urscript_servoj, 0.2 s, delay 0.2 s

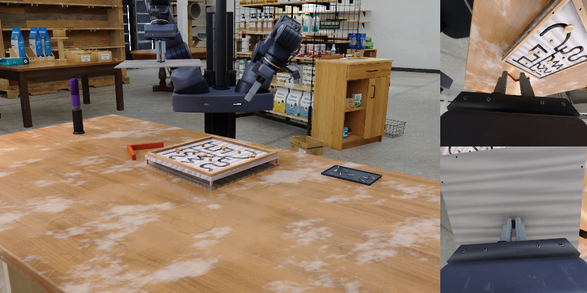R joints 0 6 6 103 -25 60 13, 448 -253 312, 26 1 -97, 2 -100 -1, 7. L joints -3 70 11 28 2 89 -96, 655 51 200, -14 -53 -84, 97 -25 0, 26. Torso joints 505. Base. Camera 2067 -131 431, -96 6 -27, 6 100 0
servoj([0.0007, 0.1022, 0.1041, 1.7972, -0.4304, 1.0431, 0.2230]) # right
rq_move(238) # right
servoj([-0.0507, 1.2177, 0.1998, 0.4926, 0.0373, 1.5456, -1.6750]) # left
rq_move(196) # left
set_torso([0.505])
set_base([0.000, 0.000, 0.0000])

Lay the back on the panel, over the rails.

servoj([0.0016, 0.1019, 0.1038, 1.7960, -0.4289, 1.0437, 0.2207]) # right
rq_move(255) # right
servoj([-0.0516, 1.2192, 0.1996, 0.4904, 0.0370, 1.5465, -1.6743]) # left
set_base([0.053, 0.090, -0.1944])
